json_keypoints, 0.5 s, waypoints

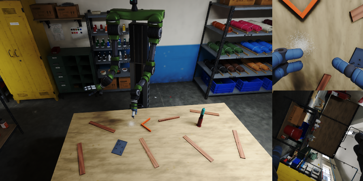R 600 -318 1096, 62 -76 -21, 48 16 86, 126, tips 0 -75 146, 12 74 147, -12 74 147. L 612 170 918, 9 3 -100, 98 17 10, 46, tips 0 32 130, 12 -31 130, -12 -31 130. Base. Camera 1663 566 2000, -78 -27 -57, -32 95 -1
{"right": {"points": [525.5, -227.1, 1121.1, 565.1, -329.2, 1033.1, 635.1, -306.3, 1159.3], "thumb": [0.0, -74.9, 145.6], "index": [11.5, 73.7, 146.7], "middle": [-11.5, 73.7, 146.7]}, "left": {"points": [601.1, 167.3, 1037.5, 644.5, 176.2, 921.2, 580.2, 164.8, 914.8], "thumb": [0.0, 31.8, 129.8], "index": [11.5, -31.0, 130.4], "middle": [-11.5, -31.0, 130.4]}, "base": [0.0, 0.0, 0.000]}

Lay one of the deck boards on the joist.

{"right": {"points": [522.3, -215.3, 1124.9, 562.1, -318.4, 1038.1, 631.7, -294.1, 1164.2], "thumb": [0.0, -74.8, 145.6], "index": [11.5, 73.6, 146.8], "middle": [-11.5, 73.6, 146.7]}, "left": {"points": [598.0, 178.0, 1037.4, 641.9, 186.0, 921.2, 577.4, 174.4, 914.7], "thumb": [0.0, 31.8, 129.7], "index": [11.5, -31.1, 130.3], "middle": [-11.5, -31.1, 130.3]}, "base": [19.3, -36.9, -0.065]}
